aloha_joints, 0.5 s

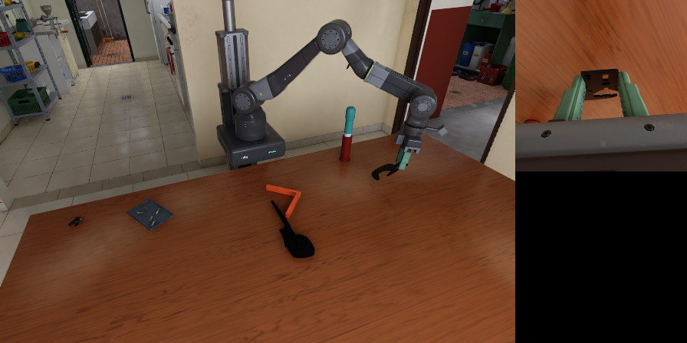R joints -44 60 51 -2 74 -16, 576 397 102, -5 -9 -99, 87 -50 0, 36. Torso joints 420. Base. Camera 1305 -374 703, -80 25 -55, 33 94 -4
[-0.768, 1.043, 0.895, -0.032, 1.291, -0.273, 0.33, 0.420, 0.000, 0.000, 0.000]

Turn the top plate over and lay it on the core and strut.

[-0.729, 0.881, 1.156, 0.117, 0.847, -0.387, 0.00, 0.420, 0.000, 0.000, 0.000]
